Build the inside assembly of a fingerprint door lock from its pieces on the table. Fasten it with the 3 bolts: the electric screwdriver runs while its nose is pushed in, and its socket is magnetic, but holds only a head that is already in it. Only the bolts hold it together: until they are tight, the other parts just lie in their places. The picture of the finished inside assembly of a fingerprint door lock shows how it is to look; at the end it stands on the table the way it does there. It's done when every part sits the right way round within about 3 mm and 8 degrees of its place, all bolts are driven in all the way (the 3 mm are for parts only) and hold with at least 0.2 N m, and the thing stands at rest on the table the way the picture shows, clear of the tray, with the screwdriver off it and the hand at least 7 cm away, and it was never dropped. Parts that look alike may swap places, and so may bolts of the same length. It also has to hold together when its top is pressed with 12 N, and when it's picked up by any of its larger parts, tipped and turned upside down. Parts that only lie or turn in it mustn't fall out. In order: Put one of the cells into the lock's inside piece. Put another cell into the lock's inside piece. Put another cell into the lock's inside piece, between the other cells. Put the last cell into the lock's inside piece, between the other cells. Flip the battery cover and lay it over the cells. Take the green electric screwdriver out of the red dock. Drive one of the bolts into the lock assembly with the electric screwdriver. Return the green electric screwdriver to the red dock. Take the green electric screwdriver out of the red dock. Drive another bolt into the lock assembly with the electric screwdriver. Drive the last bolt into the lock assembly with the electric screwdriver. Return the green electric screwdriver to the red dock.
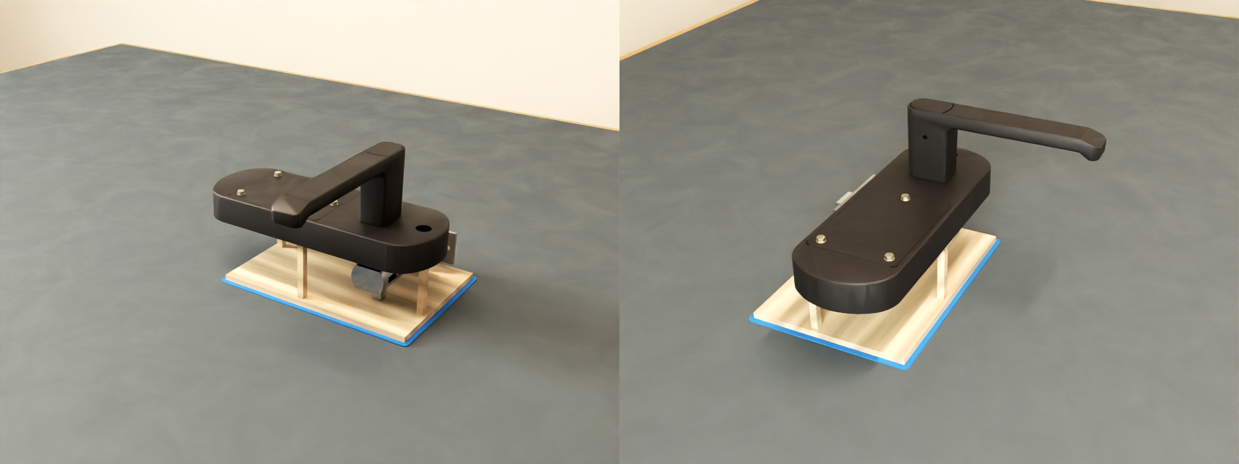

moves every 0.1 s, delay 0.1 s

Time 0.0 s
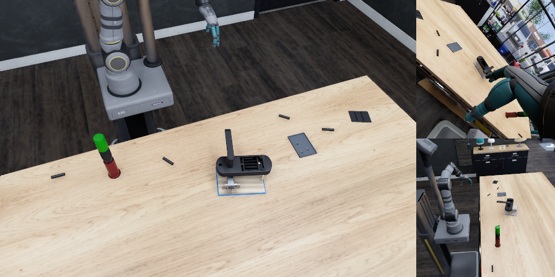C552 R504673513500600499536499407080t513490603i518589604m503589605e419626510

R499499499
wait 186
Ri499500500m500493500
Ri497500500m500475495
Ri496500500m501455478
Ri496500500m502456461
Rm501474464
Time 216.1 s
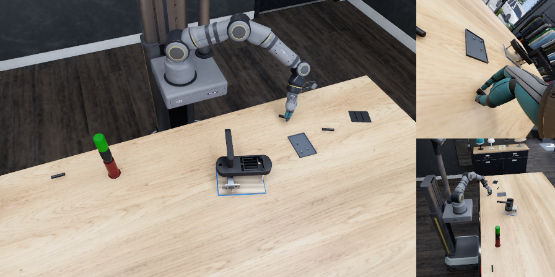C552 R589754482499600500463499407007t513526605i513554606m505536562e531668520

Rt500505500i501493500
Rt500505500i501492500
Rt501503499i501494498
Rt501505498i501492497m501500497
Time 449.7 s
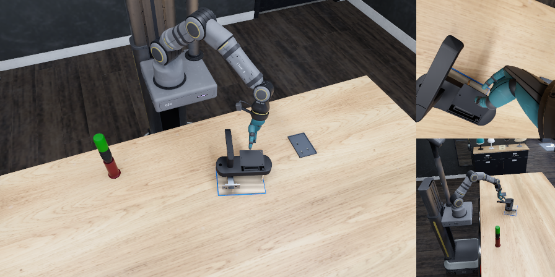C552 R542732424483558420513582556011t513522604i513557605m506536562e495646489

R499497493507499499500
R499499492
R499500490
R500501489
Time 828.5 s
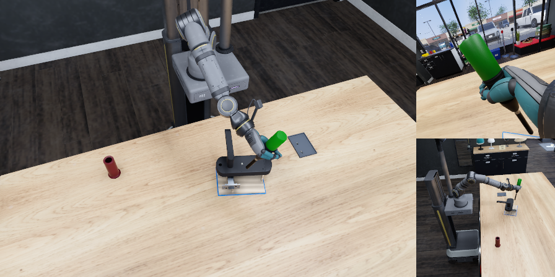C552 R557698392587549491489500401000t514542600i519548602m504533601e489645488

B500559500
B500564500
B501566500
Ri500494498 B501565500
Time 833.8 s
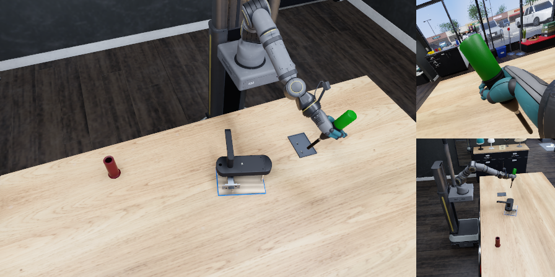C552 R612698412586550490489501401000t514542601i520548602m504534601e544644508

R500509490504514505500
R498517487506520507500e495511491
R496522486508524509500
R492526487510528510500
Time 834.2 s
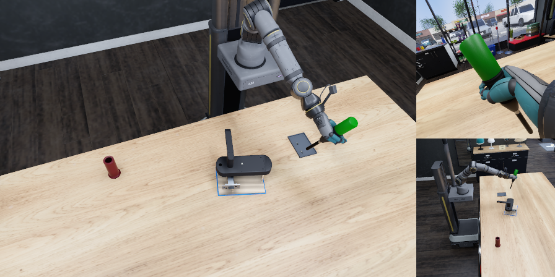C552 R612703409581555479472505404000t514542601i520548602m504534601e545645506

R490528491510529510500
R489531495511530511500
R487531500510530512500
R486531505511530512500
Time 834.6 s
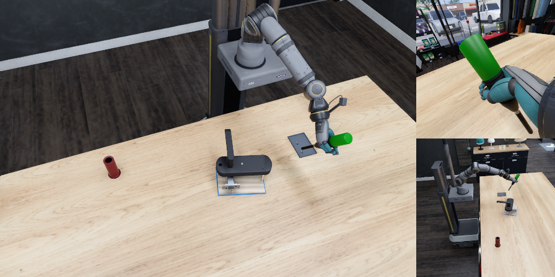C552 R608713405563567462440511421000t514542601i520548602m504534601e549649503

R486530511510530513500
R486530515511530513500
R487531519510529514500
R489531521510527514500
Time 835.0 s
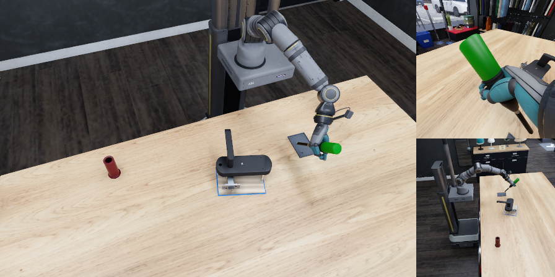C552 R603724408537580453415509448000t514542601i520548602m504534601e558654500

R493531522509524513500
R496529520508520511500
R498526515506514508500
R498521510504509505500
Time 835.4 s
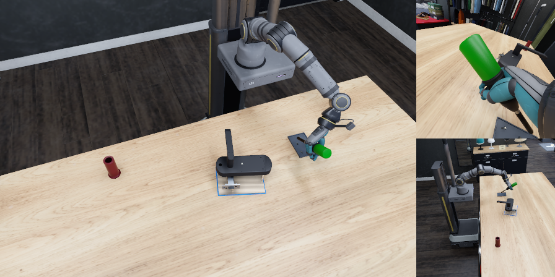C552 R600736415513588455404500474000t514542601i520548602m504534601e568662497

R499514505
R499509502
hold
hold
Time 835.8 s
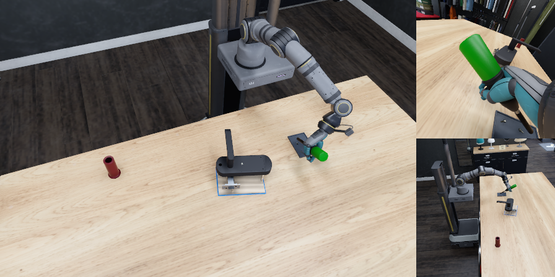C552 R600741417508590456402498479000t514542601i520548602m504534601e571668495

R499498501
hold
hold
hold
hold
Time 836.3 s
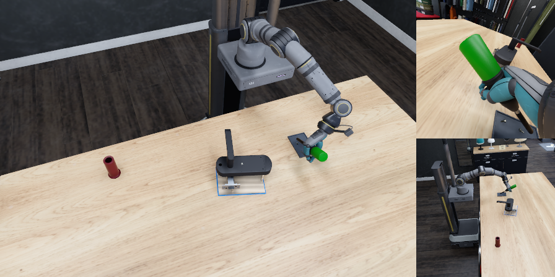C552 R600741417508590456402498479000t514542601i520548602m504534601e571668495

hold
hold
hold
hold
hold
hold
hold
hold
hold
hold
hold
hold
hold
hold
hold
hold
hold
hold
hold
hold
hold
Rt492511494
hold
hold
hold
hold
Ri498494497
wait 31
Ri500494498
hold
hold
hold
hold
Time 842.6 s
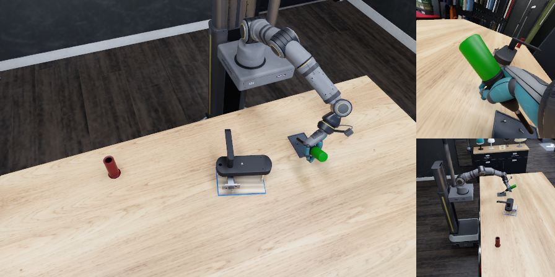C552 R600741417508590456402498479000t514542600i520548602m504534601e571668495

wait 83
Rm500503503
R500499499
R500500496t492510495
R500502493499500499500m500502502
R501504490499499499500i498494498
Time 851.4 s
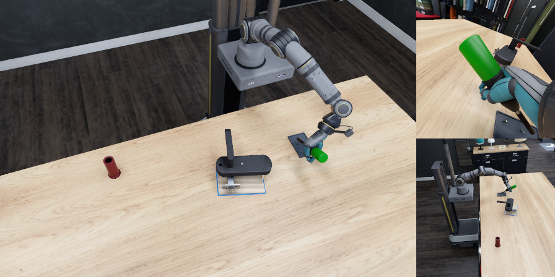C552 R600742416508590456402498479000t513542600i520548602m504533601e571668495

R501505491
R502506493m500502502
R501507496i499493497
R500506497
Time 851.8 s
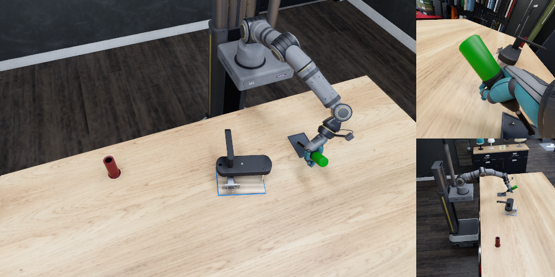C552 R600744413509589455402499478000t513542600i519548602m504533601e572672494

R499505498
R499503498
hold
hold
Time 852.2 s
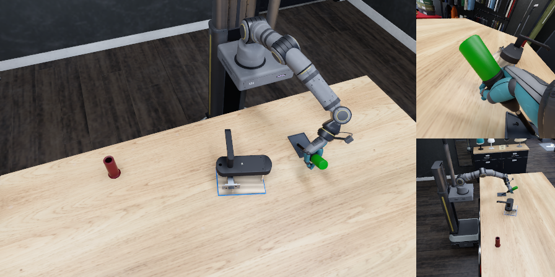C552 R601746412509589455402499478000t513542600i519548602m504533601e573674494

hold
hold
hold
hold
hold
hold
hold
hold
hold
hold
hold
hold
Rt493511494
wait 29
R500497501
R500496502
R500495503
R499495504
R499495505
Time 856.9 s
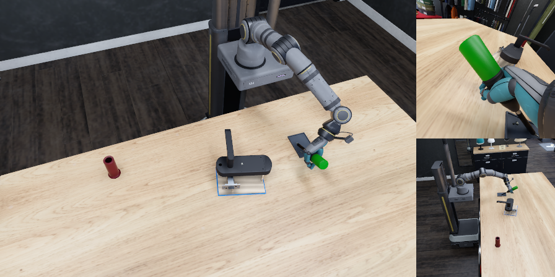C552 R601746413509589455402499478000t513542600i519548602m504533601e573674494

R499497505
R499499505
R499500503500500500500
R499500503
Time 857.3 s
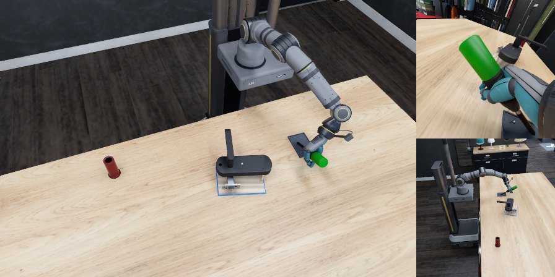C552 R601746414509589455402499478000t513542600i519548602m504533601e573672494

R499501503
R499500505m501503503
R499499506500499500500
R499498508
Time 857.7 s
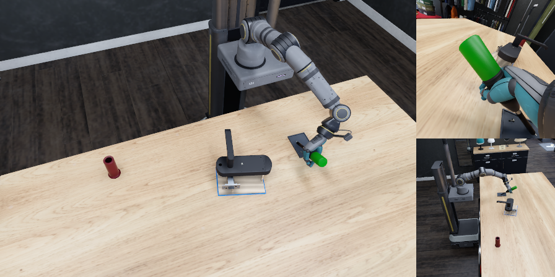C552 R601746415509589455402499478000t513542600i519548602m504533601e572672494

R499499509m501504504
R499499509500499500500i499494498m501505504
R499498508
R499498509
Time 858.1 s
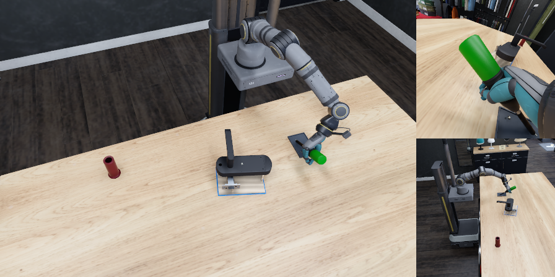C552 R600746418509589455403499477000t514542600i519548602m504533601e571669495

R499498509501499500500
R500498509
R499498508
R499498508500499500500
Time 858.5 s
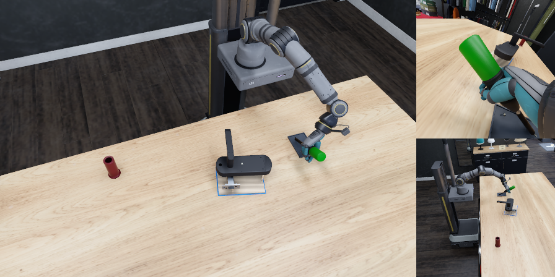C552 R600746421510589455403499476000t514542600i519548602m504533601e570666496

R499498507
R499499506
hold
R499499502
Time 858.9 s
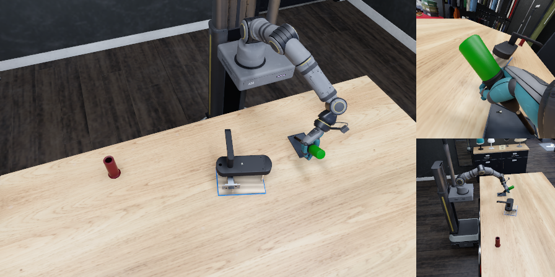C552 R600746423510589455403498475000t514542600i519548602m504533601e570665496

hold
hold
hold
hold
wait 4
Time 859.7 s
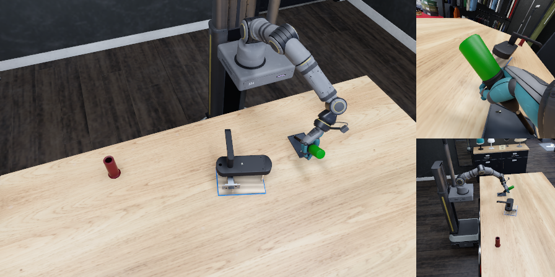C552 R600746423510589456403499475000t514542600i519548602m504533601e570664496

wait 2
R500501501501500500500
R500503500504500500500
R500508499508500501500
R500512498511500502500
R500514498512500503500
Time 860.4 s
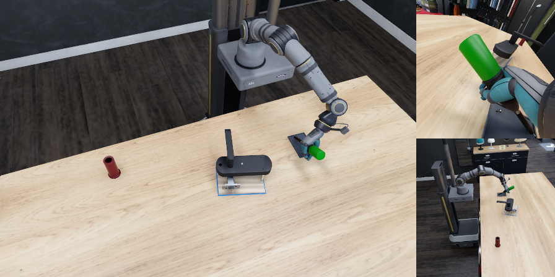C552 R600747423510591459403499475000t514542600i519548602m504533601e570666496

R500514498512500503500
R499510499509500502500
R499506500506500501500
R500501501
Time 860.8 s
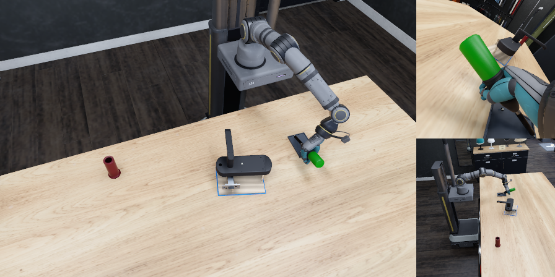C552 R600752423507596473403500475000t514542600i519548602m504533601e572674494

R500498501500499500500
R500494501496499499500
R500489500493500499500
R499485501491500498500
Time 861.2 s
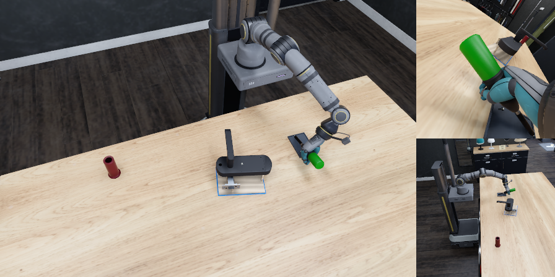C552 R600753423507596474403500475000t514542600i519548602m504533601e572674493

R499481500489500498500
R498478502489500498500
R498476503489500498500
R498477505492500498500
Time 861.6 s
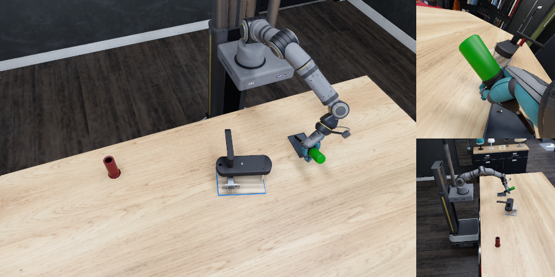C552 R600747422509592462403499475000t514542600i519548602m504533601e570668495

R498481506
R499487506498500500500
hold
hold
